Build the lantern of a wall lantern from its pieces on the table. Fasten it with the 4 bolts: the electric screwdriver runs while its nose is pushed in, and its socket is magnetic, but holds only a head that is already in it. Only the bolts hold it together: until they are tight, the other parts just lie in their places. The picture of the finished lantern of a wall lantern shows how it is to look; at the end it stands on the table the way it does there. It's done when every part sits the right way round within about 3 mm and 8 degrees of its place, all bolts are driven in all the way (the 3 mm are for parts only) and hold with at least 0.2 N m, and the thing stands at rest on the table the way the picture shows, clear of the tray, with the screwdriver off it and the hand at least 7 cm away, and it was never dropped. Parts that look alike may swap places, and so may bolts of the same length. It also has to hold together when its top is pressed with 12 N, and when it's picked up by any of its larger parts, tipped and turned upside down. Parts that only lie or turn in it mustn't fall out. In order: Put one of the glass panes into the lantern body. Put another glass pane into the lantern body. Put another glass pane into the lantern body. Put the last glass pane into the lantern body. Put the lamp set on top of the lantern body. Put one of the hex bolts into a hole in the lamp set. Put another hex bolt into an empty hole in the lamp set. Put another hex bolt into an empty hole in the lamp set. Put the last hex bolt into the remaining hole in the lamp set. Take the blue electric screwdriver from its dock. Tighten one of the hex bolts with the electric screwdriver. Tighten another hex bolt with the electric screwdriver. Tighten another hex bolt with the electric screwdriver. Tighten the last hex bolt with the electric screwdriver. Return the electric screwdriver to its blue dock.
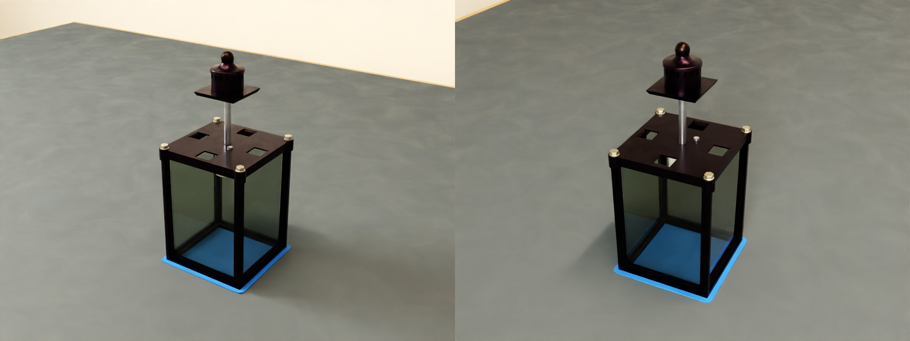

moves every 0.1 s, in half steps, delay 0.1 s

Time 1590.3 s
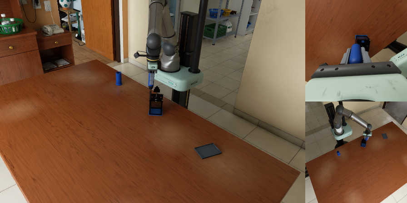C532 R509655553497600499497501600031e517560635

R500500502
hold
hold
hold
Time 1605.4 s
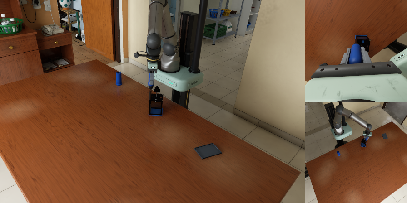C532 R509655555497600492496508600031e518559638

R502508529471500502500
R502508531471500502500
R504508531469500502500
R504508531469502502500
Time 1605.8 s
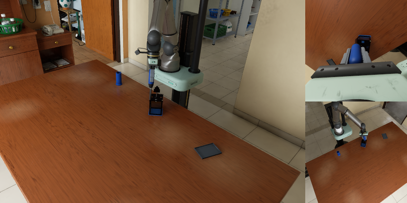C532 R510656562496595468496532595030e528553652

R506508530471500502500
R504508527475500501500
R503502517487500501500
R501492506500500500500
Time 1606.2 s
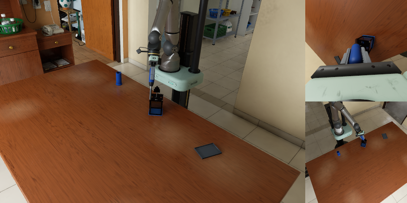C532 R510657566494589454496546589031e538550659

R499480496515500499500
R498470489525500497500
R496468489531500498500
R497468495531500498500
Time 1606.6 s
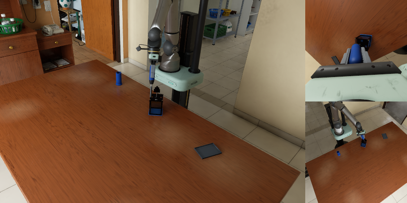C532 R510651565496596473496527596031e534551657

R500470498531500496500
R500468500531500496500
R498472498527500498500
R500474498523500499500
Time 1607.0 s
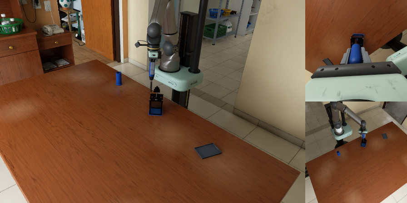C532 R510645565498600493497507600031e526553650

R500484500515500499500
R500494500
hold
hold
hold
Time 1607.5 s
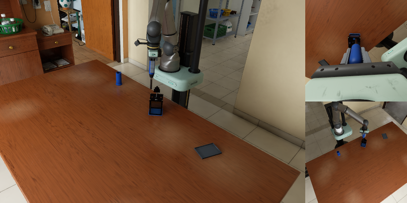C532 R510643565498600499497501600031e524554648

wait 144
R494498511
R484500527
R469500549
R455500568
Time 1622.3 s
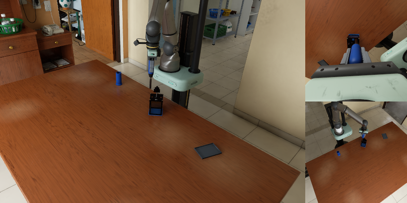C532 R506643570498600499497501600031e527553652

R446500581
R444500582
R442498582
R442498584500500498500
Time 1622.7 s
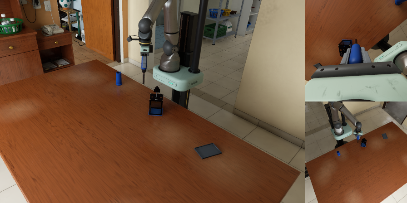C532 R494643589498600499497501600031e536550660

R441500586
R440500583
R442500584
R441500586
